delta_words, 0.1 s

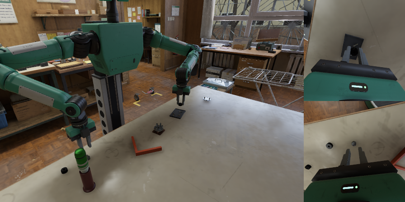R -313 524 595, 0 100 -1, 69 1 73, 26. L 186 528 1023, 1 100 0, 92 0 -38, 25. Base. Camera 602, -1 45 89, 100 2 0

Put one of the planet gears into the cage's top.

R right 0 tipaway 0 L left 31 up 4 near 44 cw 3 close 25
